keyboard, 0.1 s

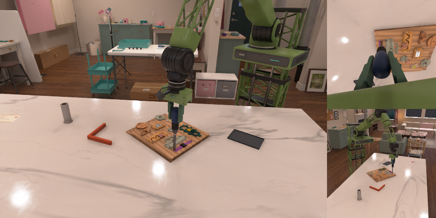R 49 425 735, -1 100 0, -81 0 59, 34. Base. Camera 593, 0 45 89, 100 0 0

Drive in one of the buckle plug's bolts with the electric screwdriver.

> x10
